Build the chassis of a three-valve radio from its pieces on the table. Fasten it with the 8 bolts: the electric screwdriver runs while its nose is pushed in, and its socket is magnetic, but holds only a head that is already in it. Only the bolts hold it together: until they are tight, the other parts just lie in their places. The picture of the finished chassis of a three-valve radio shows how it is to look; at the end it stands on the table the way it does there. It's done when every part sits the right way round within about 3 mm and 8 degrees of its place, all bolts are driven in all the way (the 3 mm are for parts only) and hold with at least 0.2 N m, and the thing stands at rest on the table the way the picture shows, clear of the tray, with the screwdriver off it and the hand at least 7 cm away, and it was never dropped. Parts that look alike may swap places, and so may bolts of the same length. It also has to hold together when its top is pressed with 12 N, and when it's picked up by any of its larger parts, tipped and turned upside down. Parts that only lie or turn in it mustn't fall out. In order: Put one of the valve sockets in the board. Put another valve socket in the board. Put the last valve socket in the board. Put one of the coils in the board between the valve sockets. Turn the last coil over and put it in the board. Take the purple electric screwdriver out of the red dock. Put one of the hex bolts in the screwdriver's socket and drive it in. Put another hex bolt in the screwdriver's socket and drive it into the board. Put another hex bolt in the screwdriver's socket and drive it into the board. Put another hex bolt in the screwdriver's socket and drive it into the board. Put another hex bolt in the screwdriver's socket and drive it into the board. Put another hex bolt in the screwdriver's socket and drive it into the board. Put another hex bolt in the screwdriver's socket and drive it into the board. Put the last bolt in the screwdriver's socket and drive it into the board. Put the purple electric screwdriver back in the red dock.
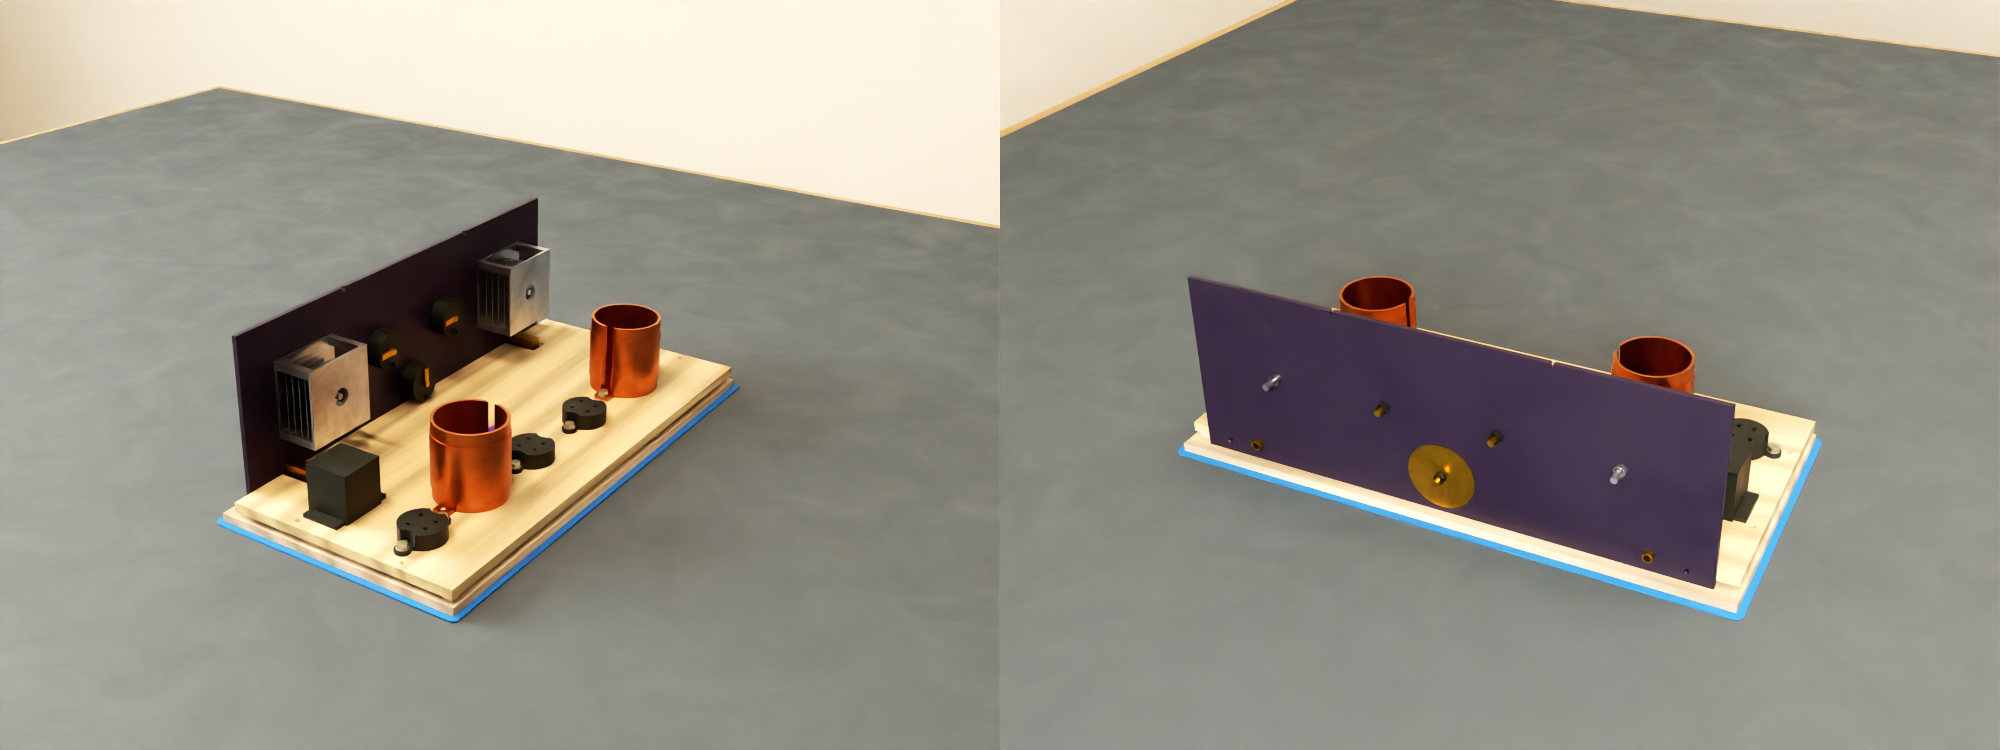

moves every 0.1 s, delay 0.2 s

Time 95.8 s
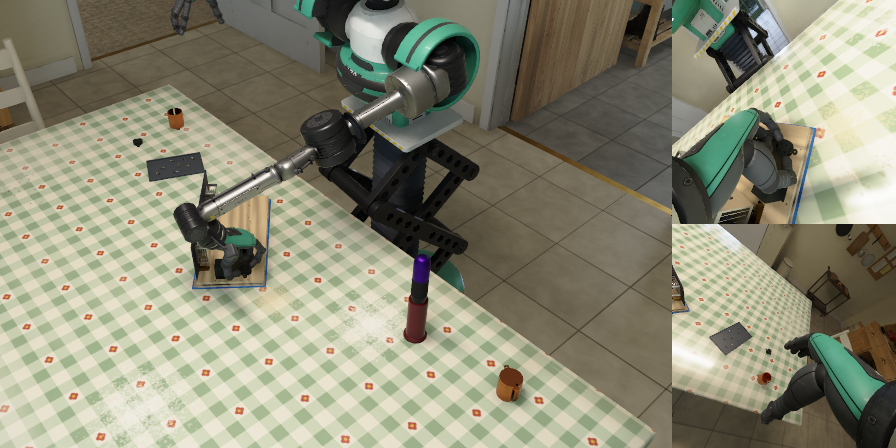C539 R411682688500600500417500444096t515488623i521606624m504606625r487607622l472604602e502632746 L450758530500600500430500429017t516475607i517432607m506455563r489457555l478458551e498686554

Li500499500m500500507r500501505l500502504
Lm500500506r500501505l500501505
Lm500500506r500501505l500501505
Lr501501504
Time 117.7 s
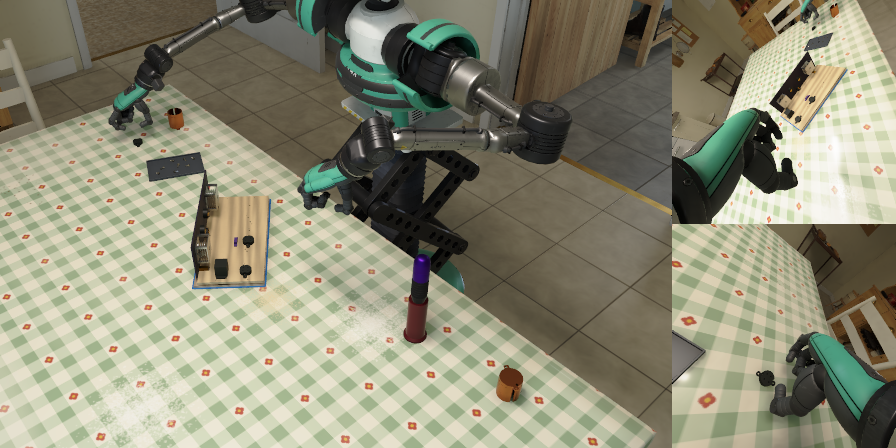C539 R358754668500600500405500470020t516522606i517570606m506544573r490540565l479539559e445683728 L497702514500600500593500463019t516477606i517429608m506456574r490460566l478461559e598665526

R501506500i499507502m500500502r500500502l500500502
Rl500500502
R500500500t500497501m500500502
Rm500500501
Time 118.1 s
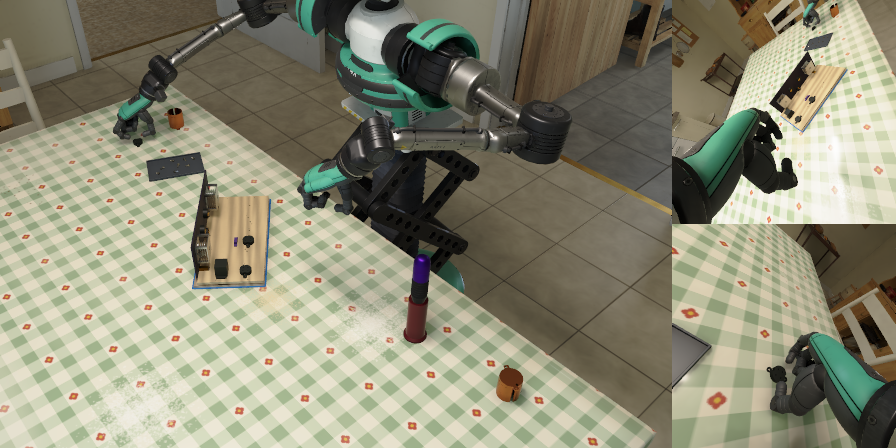C539 R359758668500600500404500472021t516521606i517572607m506543573r490540565l479539559e445685727 L497702514500600500593500463019t516477606i517429608m506456574r490460566l478461559e598665526

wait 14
R500501500
R501504500
R501506499
R500506499500501500500
R500505500
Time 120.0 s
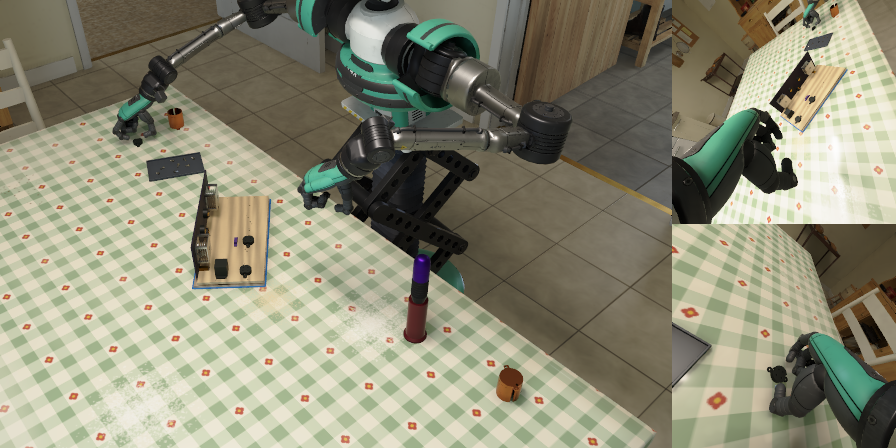C539 R359759668500600500404500472022t517521607i517573607m506543574r490540566l479539559e445686727 L497702514500600500593500463019t516477606i517429608m506456574r490460566l478461559e598665526

R500505500
R500505500
R500505499
R500503500
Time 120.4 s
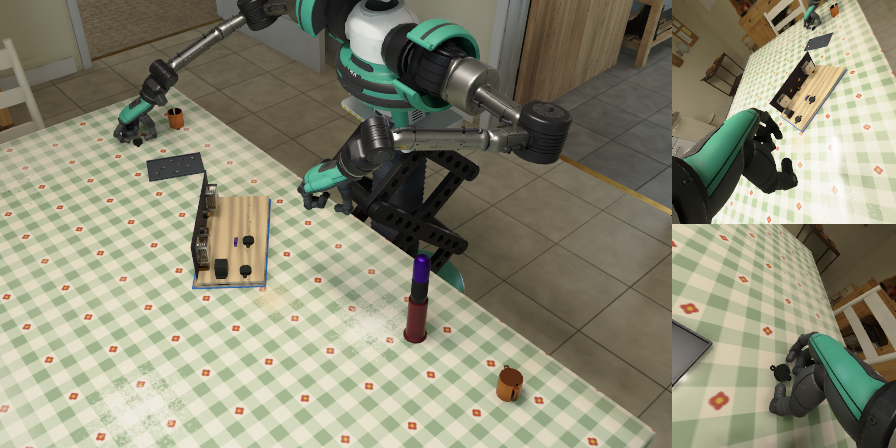C539 R359761668500600500404500473022t517521607i517573607m506543574r490540566l479539559e445687726 L497702514500600500593500463019t516477606i517429608m506456574r490460566l478461559e598665526

R500501500
R500500500
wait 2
Ri500500501
Ri499500501
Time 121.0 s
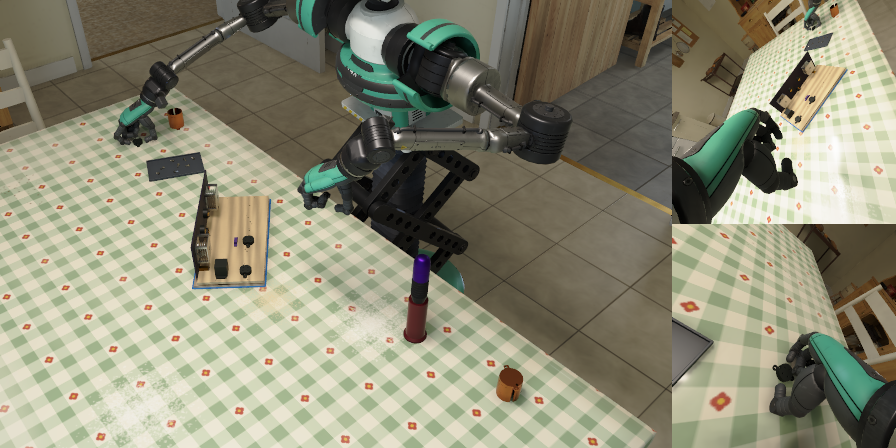C539 R359762667500600500404499473022t517521606i517573608m506543574r490540566l479539559e445688726 L497702514500600500593500463019t516477606i517429608m506456574r490460566l478461559e598665526

hold
Rt500505500i500495501
R500500501i501495500
Ri501495500
Rt501502500i501495500
Rt500502500i500495500
Ri500495500
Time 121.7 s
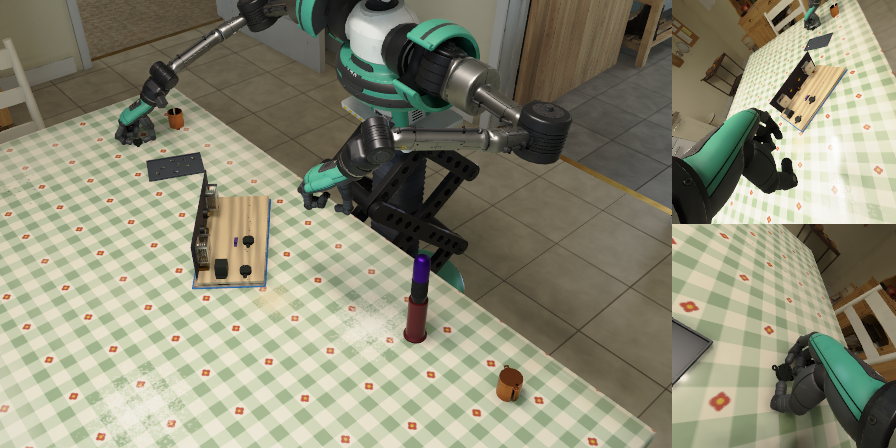C539 R359762668500600500404500473015t517525606i517568608m506543574r490540566l479539559e445688726 L497702514500600500593500463019t516477606i517429608m506456574r490460566l478461559e598665526

Rt500499499i500499499
Rt500502498i500497498m500500498r500500499l500500499
Rt501505498i501495498m500500497r500500497l501500497
Rt501506498i501495498m500500497
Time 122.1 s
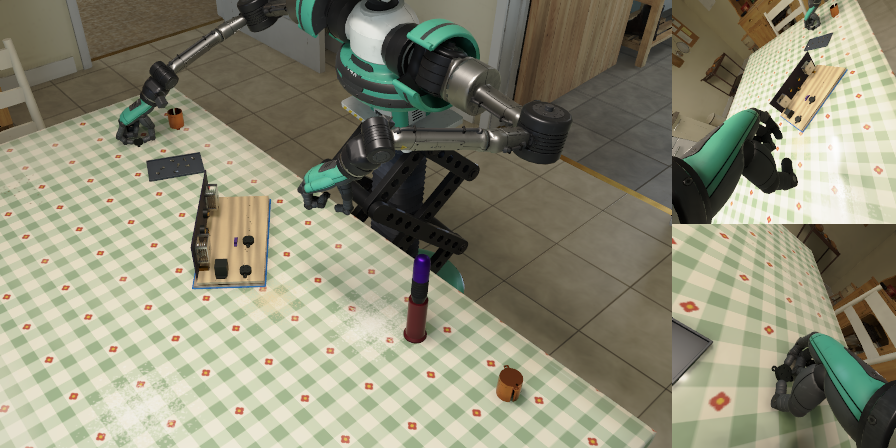C539 R359762668500600500404500473014t517525606i518565608m506543574r490540566l479539559e445688726 L497702514500600500593500463019t516477606i517429608m506456574r490460566l478461559e598665526

Rt500506499i501493498m500500497r500500497
Rt500506498m500500497r500500497l501500497
Ri501492497m500500497
Rm500500497r500500497
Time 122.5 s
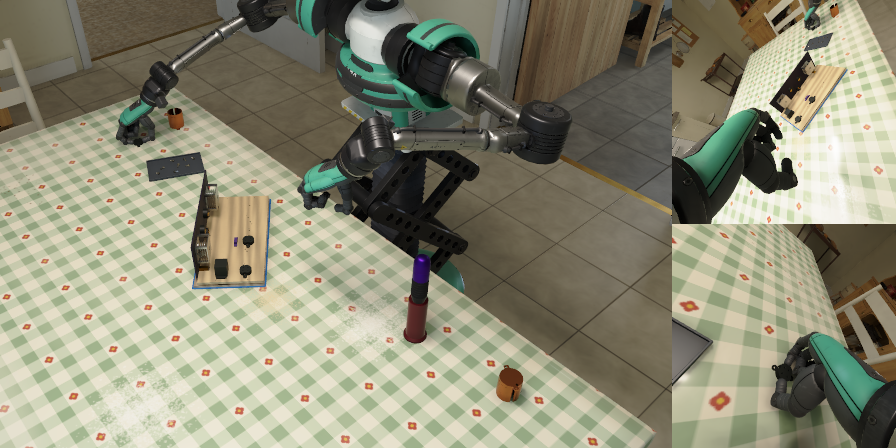C539 R359762668500600500404500473011t517527606i518564608m506543570r490540562l479539556e445688726 L497702514500600500593500463019t516477606i517429608m506456574r490460566l478461559e598665526

Rm500500497r500500497l500500498
Rm500500497
Rm500500497r499501498l500501498
hold
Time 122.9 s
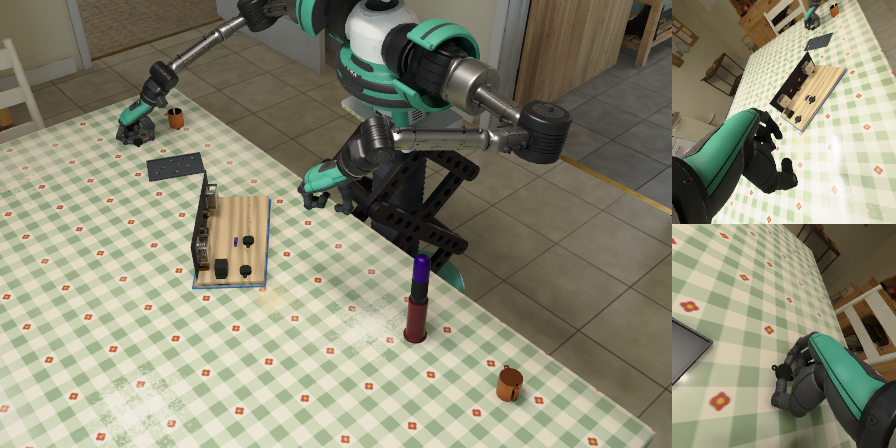C539 R359762668500600500404500473011t518528607i518564608m506543566r491540559l479539553e445688726 L497702514500600500593500463019t516477606i517429608m506456574r490460566l478461559e598665526

Rm500501498l500501499
Rr500501499l500501499
Rm500501499
Rr500501499l500501499
Rr500502499
Rl500501500
hold
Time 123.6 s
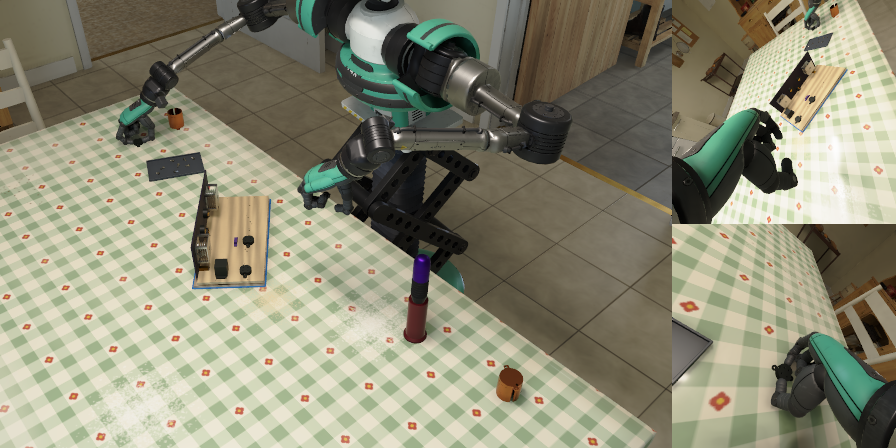C539 R359762668500600500404500473012t518528607i518564608m506545563r490543556l478542551e445688726 L497702514500600500593500463019t516477606i517429608m506456574r490460566l478461559e598665526

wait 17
Rt499506498
R501493500 L500493500
R501483499500499500500 L501484499500499500500
R504470495500495500500 L504484494500491500500
R510460489500491500500 L509494487500480500500
R515454484500487500500 L513504481500473500500
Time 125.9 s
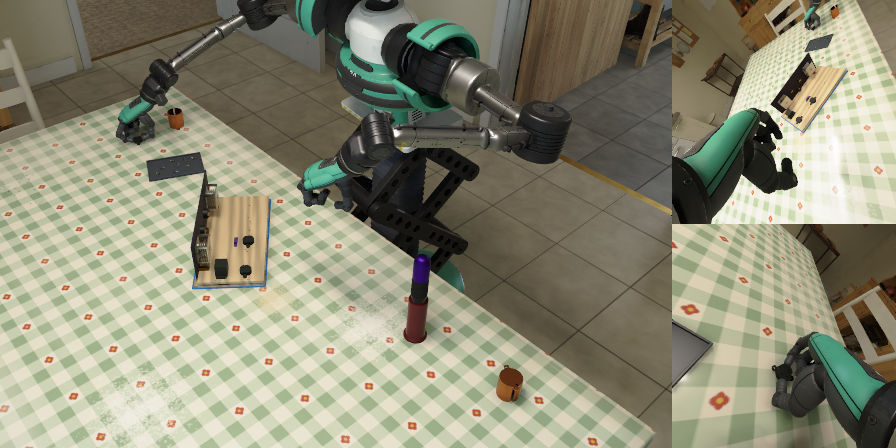C539 R359758667500600500404500471012t517528607i518565608m506545563r490543556l478542551e445684728 L497698513500600500594500465019t516477606i517429608m506456574r490460566l478461559e598665526

R517452481500485500500 L514511480500471500500
R518454479500483499500 L512511483500475500500
R520457477500481499500 L508509487500482500500
R524466472500477499500 L504505493500489500500
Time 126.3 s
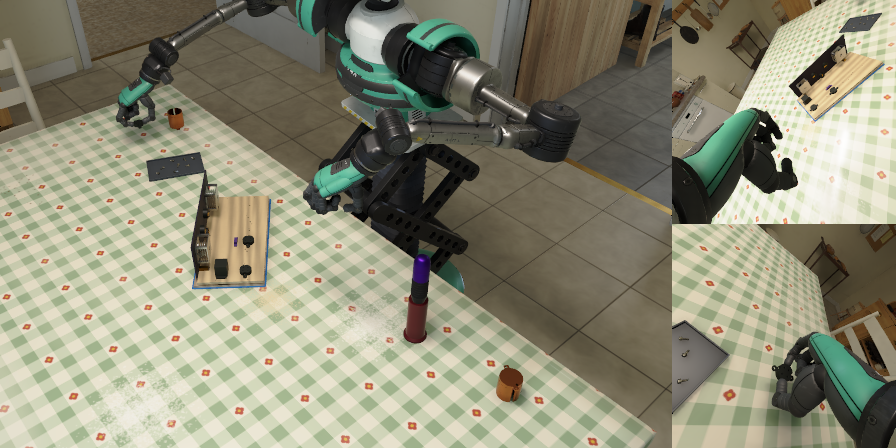C539 R366737660499600500413499451012t516528607i518564608m506545563r490543556l478542551e446676732 L503701505500600500600500506019t516477606i517429608m506456574r490460566l478461559e605667531

R529478467500472499500
R532489463500469499500
R533496461499468500500
R534499461499468500500
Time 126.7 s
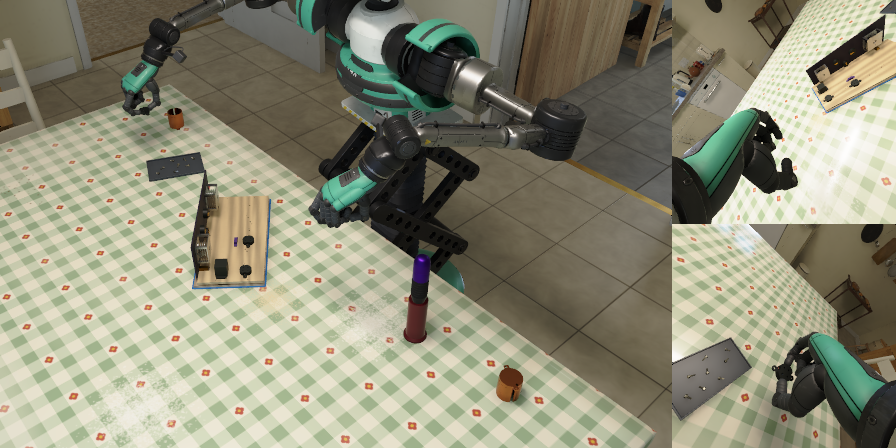C539 R376727649500600501433500426012t516528607i518564608m506545563r490543556l478542551e445675731 L504702503500600501599500516019t516477606i517429608m506456574r490460566l478461559e606668532

R534500461500468499500
R534500461500468499500
R534500462500468499500t501506497
R534500463499468500500e486518472
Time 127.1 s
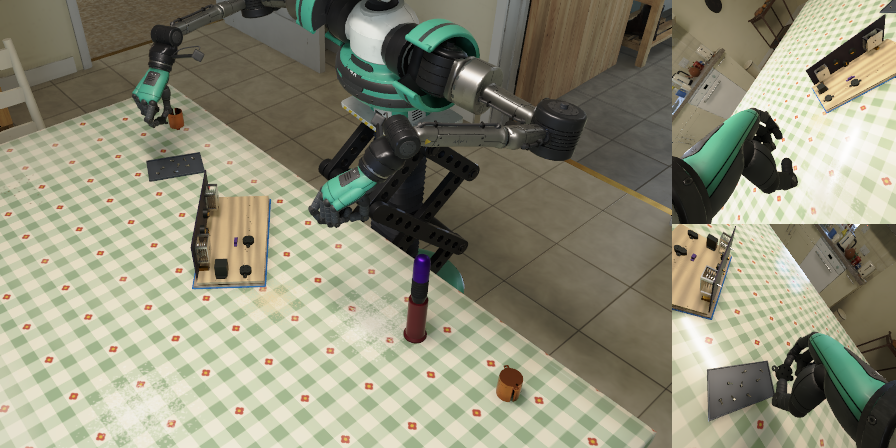C539 R392726631500600501478500402012t516528607i518564608m506545563r490543556l478542551e441683724 L504702504500600500599500516019t516477606i517429608m506456574r490460566l478461559e606668532

R534499462499468500500
R534499461500469500500
R534500461500469499500
R533500462500468499500
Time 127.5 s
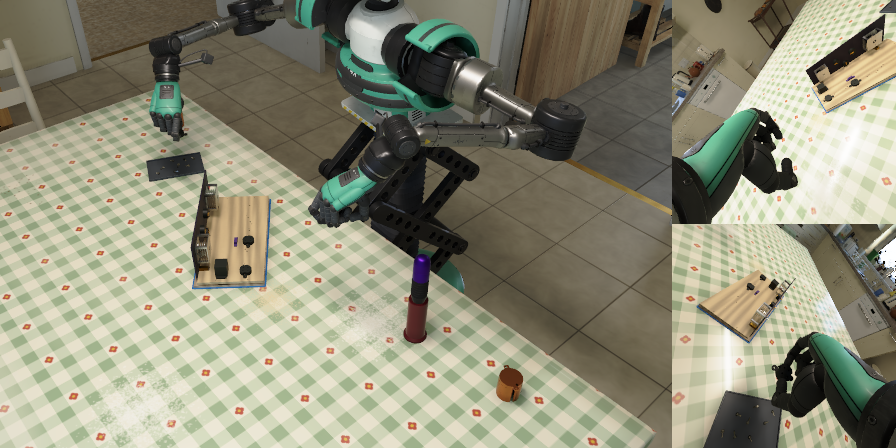C539 R405726617499600500519500402012t517528607i518565608m506545563r490543556l478542551e436691711 L504702504500600500599500515019t516477606i517429608m506456574r490460566l478461559e606668532

R533499462500468500500
R534499462500469500500
R534499462500469500500
R534500463500469500500
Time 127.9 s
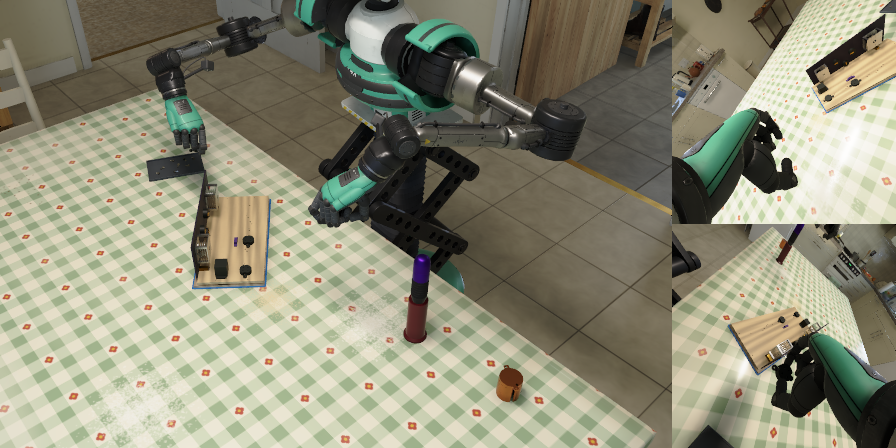C539 R419726601499600500561500421012t517528607i518565608m506545563r490543556l478542551e431696691 L504702504500600500599500515019t516477606i517429608m506456574r490460566l478461559e606668532

R534501463500469500500
R533509464500470500500e503497448
R531519466500471500500
R527530470500475500500
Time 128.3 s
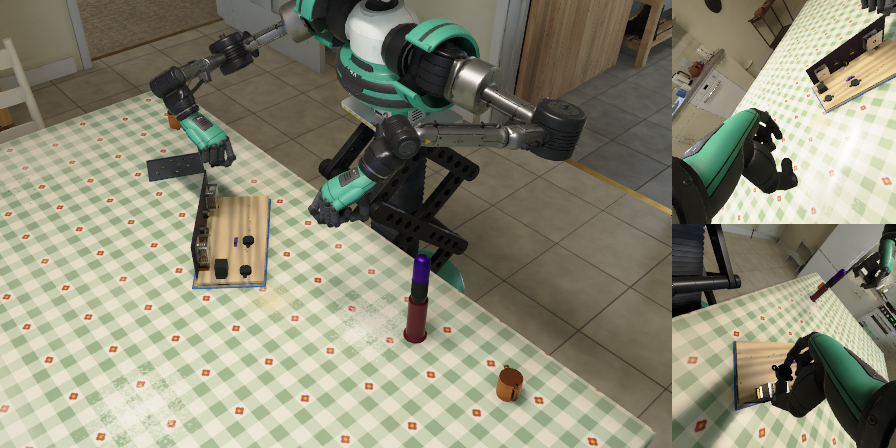C539 R436728583500600500592500461012t517528607i518565608m506545563r490543556l478542551e432696668 L504702503500600500599500515019t516477606i517429608m506456574r490460566l478461559e606668532

R522536474499480500500
R518537480499484500500
R515534484499486500500
R511529488500489500500
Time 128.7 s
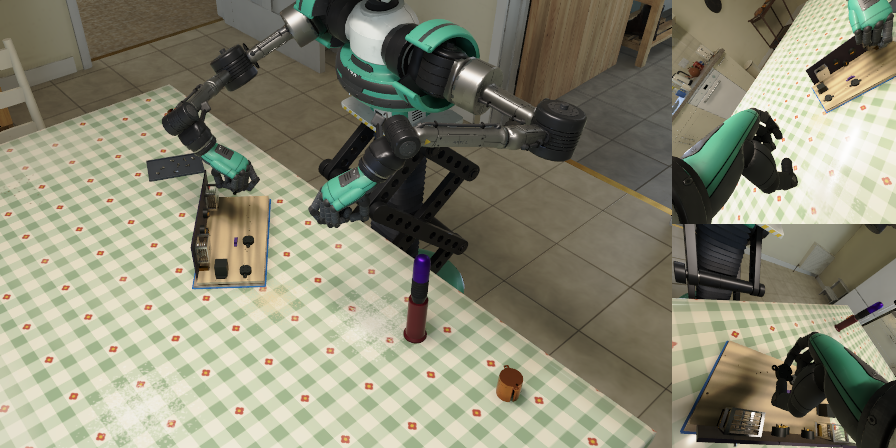C539 R446742573500600500600500491012t517528607i518565608m506545563r490543556l478542551e438698651 L504702503500600500599500515019t516477606i517429608m506456574r490460566l478461559e606668532

R508525491500492500500
R505521495
R502517498499499501500
R500510500
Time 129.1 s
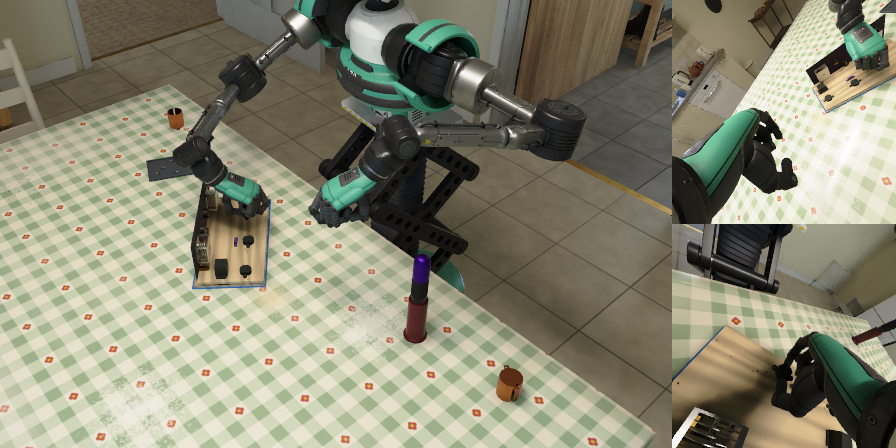C539 R449752569500600501600500504012t517528607i518565608m506545563r490543556l478542551e443700644 L504702503500600500599500515019t516477606i517429608m506456574r490460566l478461559e606668532

hold
hold
hold
hold
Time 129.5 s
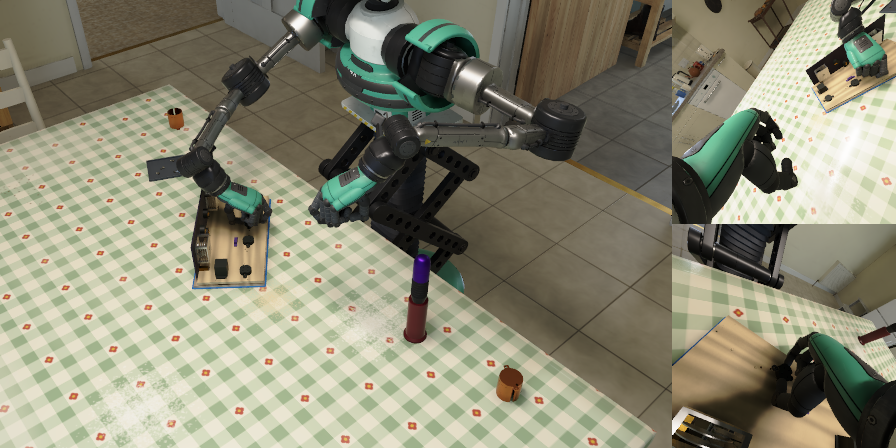C539 R449756569500600500600500504012t517528607i518565608m506545563r490543556l478542551e444700644 L504702503500600500599500515019t516477606i517429608m506456574r490460566l478461559e606668532

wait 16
R500501500500499500500
R500503500500498500500
R500505501
R500505501500499500500
